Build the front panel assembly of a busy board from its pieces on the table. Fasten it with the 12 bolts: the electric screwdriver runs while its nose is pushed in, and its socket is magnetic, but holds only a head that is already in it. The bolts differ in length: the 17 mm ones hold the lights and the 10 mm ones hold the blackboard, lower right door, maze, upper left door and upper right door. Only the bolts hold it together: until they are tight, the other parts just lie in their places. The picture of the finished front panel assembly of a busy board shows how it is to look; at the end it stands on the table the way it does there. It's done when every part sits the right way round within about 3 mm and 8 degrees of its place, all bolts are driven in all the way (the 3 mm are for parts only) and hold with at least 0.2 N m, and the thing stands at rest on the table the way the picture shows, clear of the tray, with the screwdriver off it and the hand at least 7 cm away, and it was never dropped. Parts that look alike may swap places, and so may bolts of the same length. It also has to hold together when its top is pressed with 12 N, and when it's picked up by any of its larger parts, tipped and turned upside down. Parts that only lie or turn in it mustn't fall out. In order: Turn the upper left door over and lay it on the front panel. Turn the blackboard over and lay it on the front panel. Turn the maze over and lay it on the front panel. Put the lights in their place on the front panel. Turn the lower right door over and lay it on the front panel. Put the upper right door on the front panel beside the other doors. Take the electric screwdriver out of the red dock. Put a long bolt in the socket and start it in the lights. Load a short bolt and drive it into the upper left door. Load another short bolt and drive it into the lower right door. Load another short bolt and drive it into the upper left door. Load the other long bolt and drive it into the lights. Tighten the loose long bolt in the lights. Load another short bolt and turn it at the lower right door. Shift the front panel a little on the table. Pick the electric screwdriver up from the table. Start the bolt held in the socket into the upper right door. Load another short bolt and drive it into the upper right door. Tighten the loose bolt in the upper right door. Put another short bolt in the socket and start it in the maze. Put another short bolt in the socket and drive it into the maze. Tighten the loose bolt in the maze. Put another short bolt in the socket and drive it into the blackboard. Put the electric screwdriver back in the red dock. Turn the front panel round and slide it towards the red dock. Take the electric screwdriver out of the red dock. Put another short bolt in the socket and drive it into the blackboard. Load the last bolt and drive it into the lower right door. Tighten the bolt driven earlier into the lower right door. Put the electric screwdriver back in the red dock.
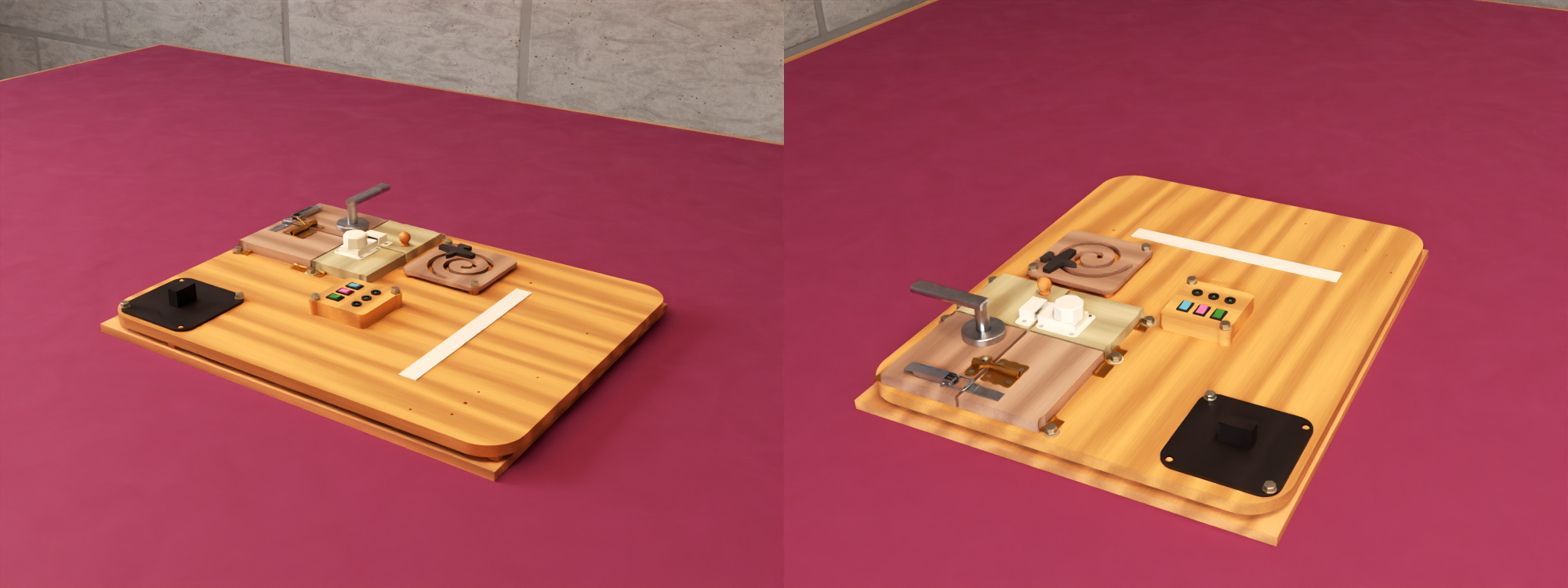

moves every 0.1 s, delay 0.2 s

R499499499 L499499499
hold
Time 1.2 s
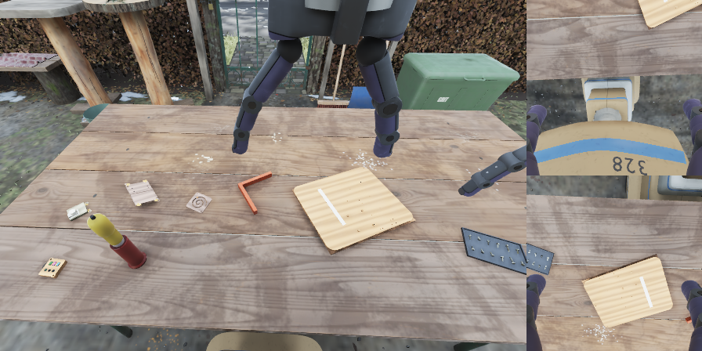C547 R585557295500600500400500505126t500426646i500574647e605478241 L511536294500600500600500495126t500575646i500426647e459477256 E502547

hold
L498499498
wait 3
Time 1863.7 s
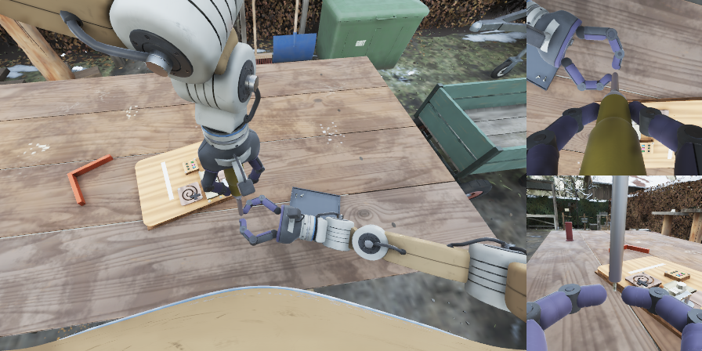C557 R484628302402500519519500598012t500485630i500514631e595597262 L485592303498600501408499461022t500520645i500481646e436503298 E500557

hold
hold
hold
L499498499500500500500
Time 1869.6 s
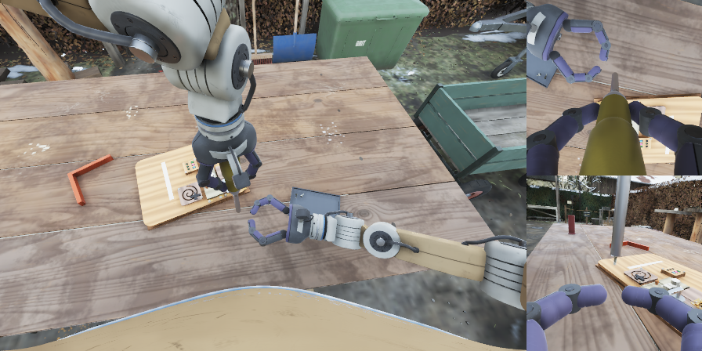C557 R491628302402505517516492598012t500486630i500514631e600594262 L483589303498600501408499462022t500520645i500481646e435499296 E500557

R540496505527486478500 L458503517500507500500
R540495505528484477500 L456504517500508500500
R540495505529482477500 L455504517500509500500e465502496
R540495504528480478500 L455504517500508500500
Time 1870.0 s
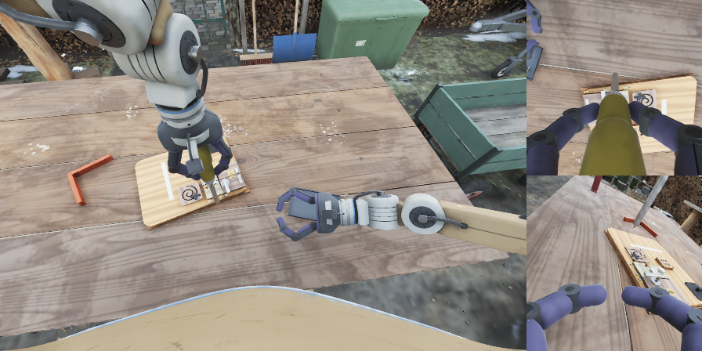C557 R509627303405530507493456590012t500486630i500514631e614580267 L468590310499600501404499471022t500520645i500481646e422499297 E500557

R540495504526478478500 L456504517500508500500
R540494504525476477500 L455505518500508500500
R540494504524474478500 L455505518500508501500
R540495505523473479500e501467514 L456505518501508501500t500470485e479504492
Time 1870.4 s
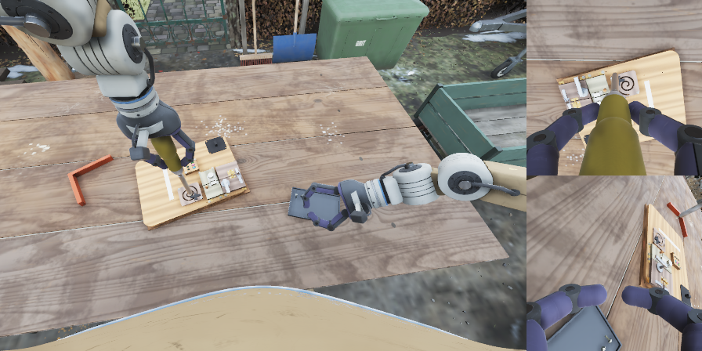C557 R527627305419558499452434558012t500486630i500514631e622563272 L449593319499600501401500484022t500520645i500481646e407501295 E500557

R539495505521472479500 L456504518501508500500
R539495505519471479500 L456503518501509500500
R538496504517470479500 L456503517501509500500
R539496504516468479500 L455504518501508501500e485512497
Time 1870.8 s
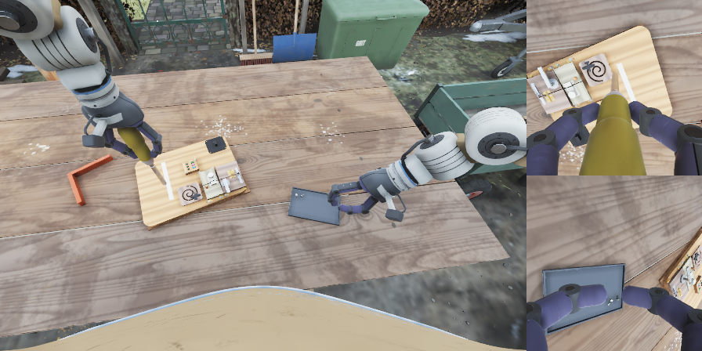C557 R543625307439579495422440517012t500486630i500514631e624549276 L433595326500600501400500494022t500520645i500481646e395504291 E500557

R539496503514468479500 L457504518500508501500
R540496504513467478500 L456504518500509501500
R536497505510469480500 L460503516501508500500e494513501
R534497504508470481500e488484513 L462503515501507500500
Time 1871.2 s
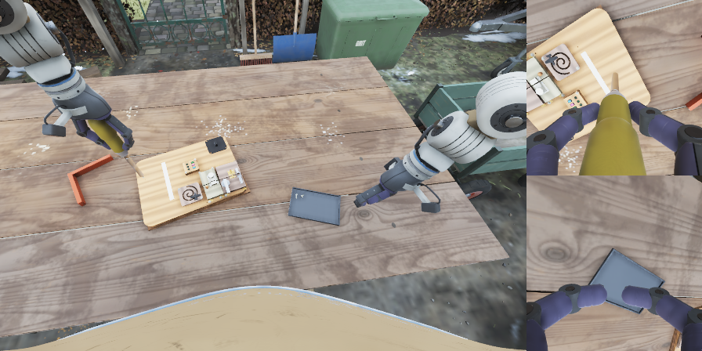C557 R563624309471596495413471460012t500486630i500514631e623541279 L412598336501600501400500509022t500520645i500481646e389508289 E500557

R527497503506476484500e489482511 L471502512501506501500
R520498502504484488500 L481500509501504501500e503509505
R512499500502491493500 L490500504501502501500
hold
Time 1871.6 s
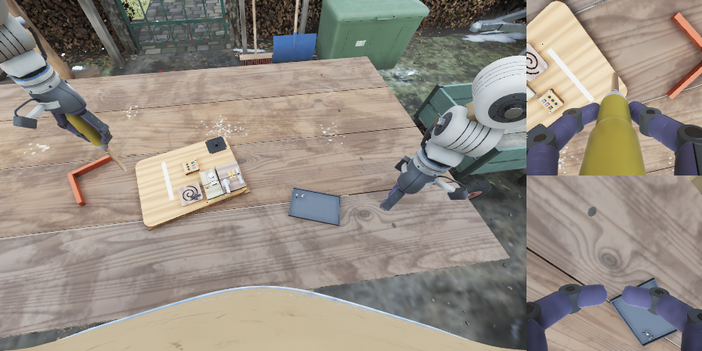C557 R576623311496600499431497427012t500486630i500514631e620533283 L397600342501600501402501518022t500520645i500481646e387512289 E500557

hold
hold
L501497499
hold
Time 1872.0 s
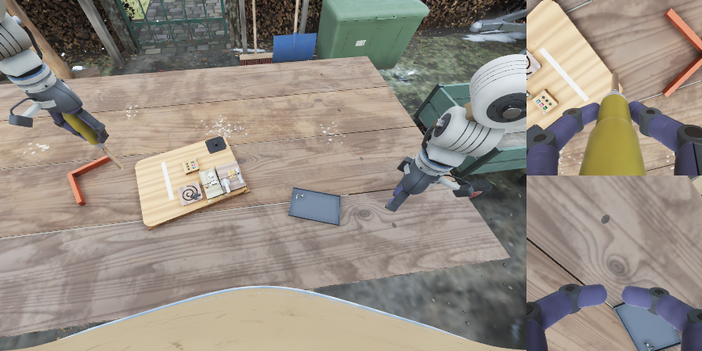C557 R578623311500600500435500424012t500486630i500514631e619532284 L395600343500600502402500519022t500520645i500481646e387514289 E500557

B500499499
B502494491
B504483475
B506471458
B508462446
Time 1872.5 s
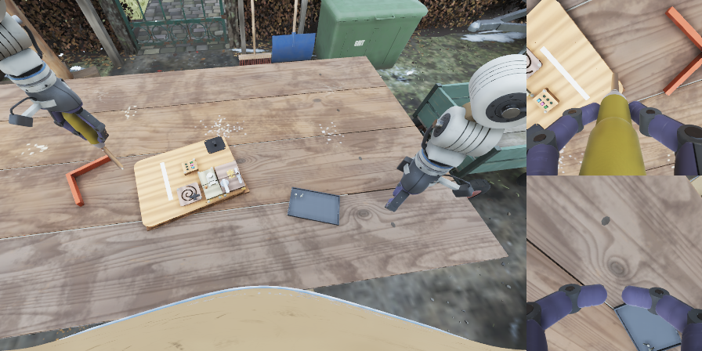C557 R579623311501600500435500424012t500486630i500514631e620532284 L395600343501600502402500519022t500520645i500481646e388514290 E500557

R504500499 B509458440
B509461442
B507468452
B505478468
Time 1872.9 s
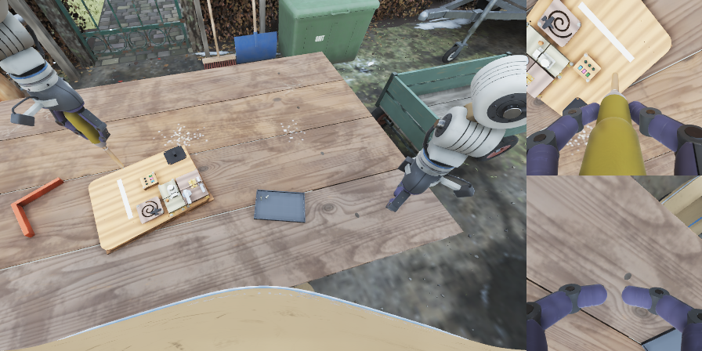C557 R579624311500600500435500424012t500486630i500514631e619532283 L396600343500600502402500520022t500520645i500481646e387513289 E500557

hold
hold
hold
hold
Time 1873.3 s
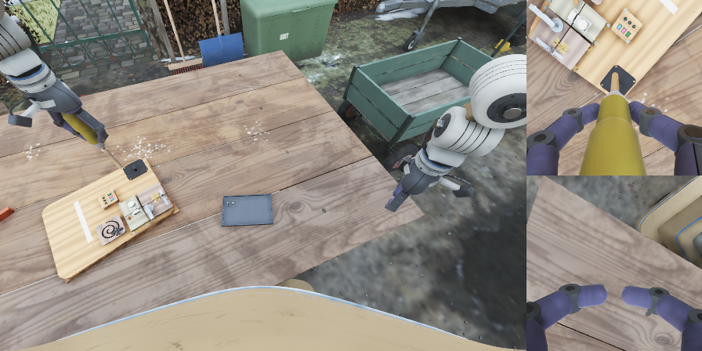C557 R577624311500600500435500424012t500486630i500514631e617532284 L394600343500600502402499519022t500520645i500481646e385514289 E500557

hold
hold
hold
hold
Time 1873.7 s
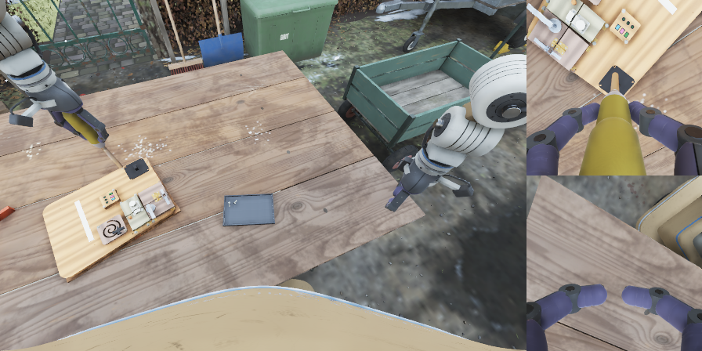C557 R578623311500600500435500424012t500486630i500514631e619532284 L395600343500600502402500519022t500520645i500481646e387514290 E500557

hold
hold
hold
hold
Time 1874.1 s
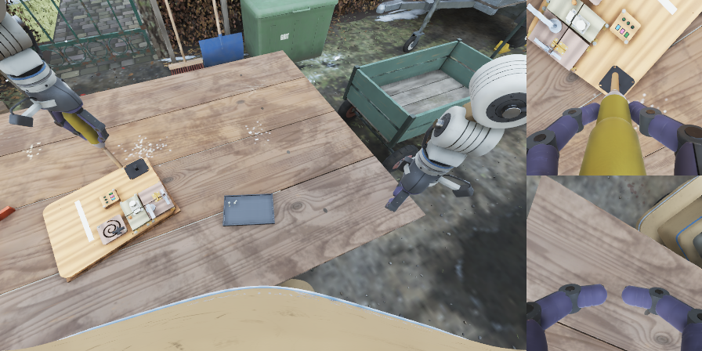C557 R578623311500600500435500424012t500486630i500514631e619532284 L395600343500600502402500519022t500520645i500481646e387514289 E500557

L501499498
L502502497
L502506497
L501510498
L501514498500501500500
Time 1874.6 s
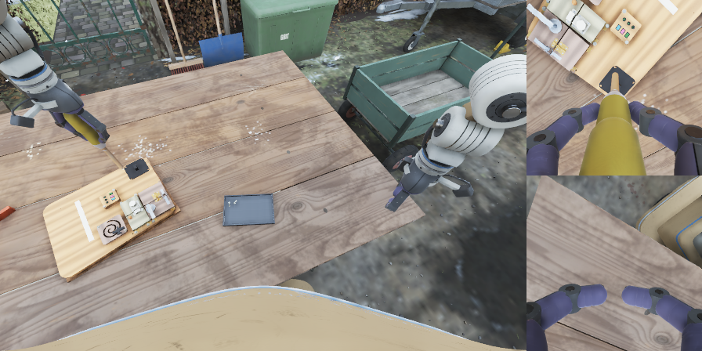C557 R578623311500600500435500424012t500486630i500514631e619532284 L396601343500600502402500519022t500520645i500481646e386514289 E500557

L501515498
L500512498e499515504
L500508499
L500504498
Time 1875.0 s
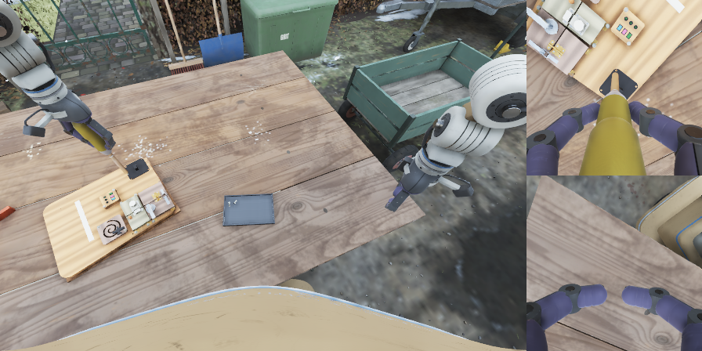C557 R578623311500600500435500424012t500486630i500514631e619532284 L396607343500600502402500520022t500520645i500481646e386518290 E500557

hold
hold
hold
hold
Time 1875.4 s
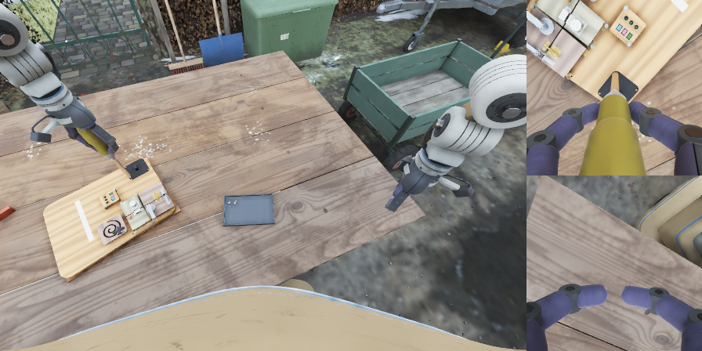C557 R578624311500600500435500424012t500486630i500514631e619532284 L396610343500600502402500520022t500520645i500481646e385521291 E500557

hold
hold
hold
hold
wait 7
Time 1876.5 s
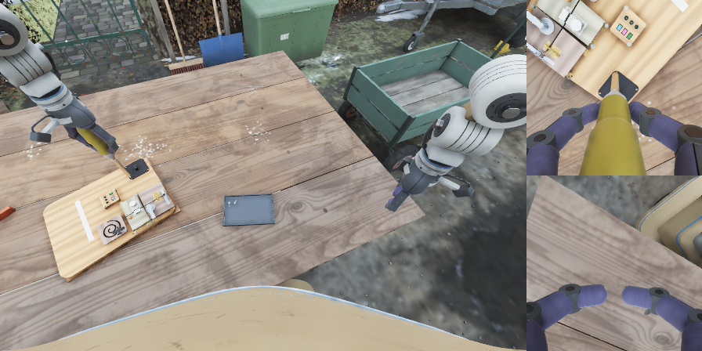C557 R578624311500600500435500424012t500486630i500514631e619532284 L396610343500600502402500520022t500520645i500481646e385521291 E500557

hold
hold
hold
hold
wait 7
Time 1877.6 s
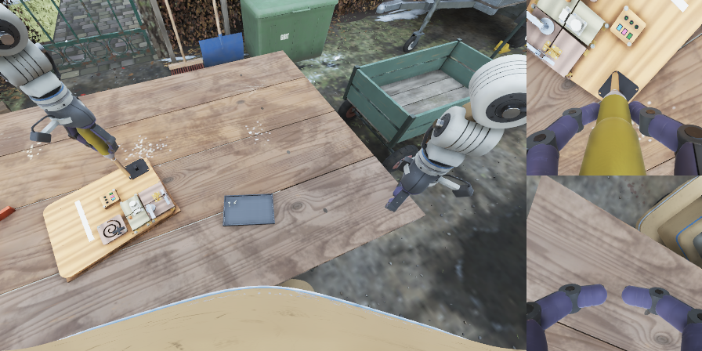C557 R578624311500600500435500424012t500486630i500514631e619532284 L396610343500600502402500520022t500520645i500481646e385521291 E500557

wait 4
L500499499
hold
L500500498
L500500498
L499501499
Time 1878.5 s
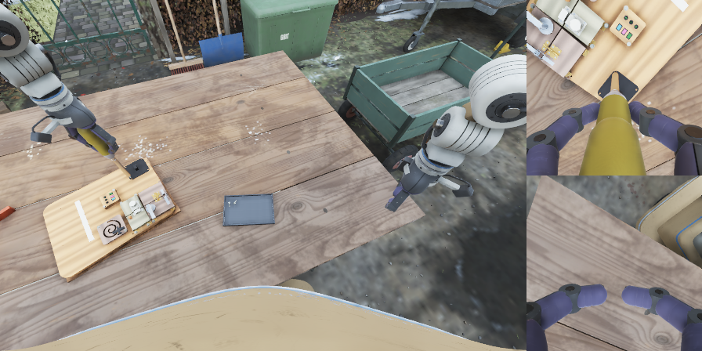C557 R578624311500600500435500424012t500486630i500514631e619532284 L396611343500600502402500520022t500520645i500481646e385521291 E500557

L500501499
hold
hold
L500498498
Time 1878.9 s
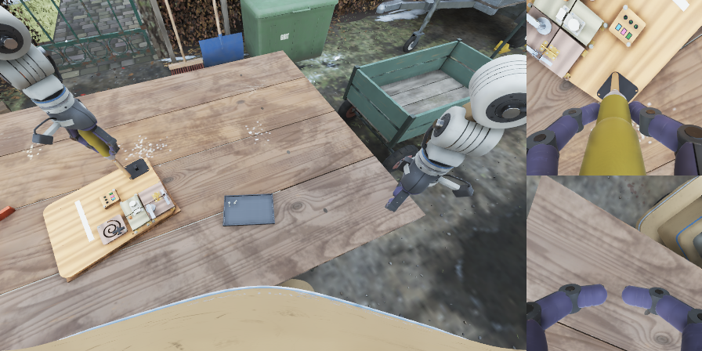C557 R578624311500600500435500424012t500486630i500514631e619532284 L395612343500600502402500520022t500520645i500481646e385522291 E500557

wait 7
L500499499
hold
L500498499
L500497499
L500497498
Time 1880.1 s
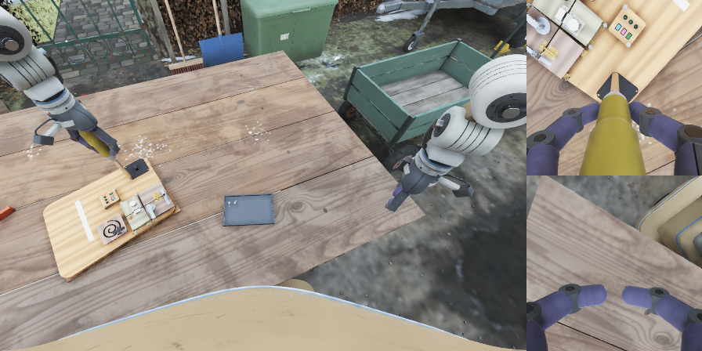C557 R578624311500600500435500424012t500486630i500514631e619532284 L395613343500600502402500520022t500520645i500481646e385522291 E500557

L500498497
hold
L501499498
L502499498
hold
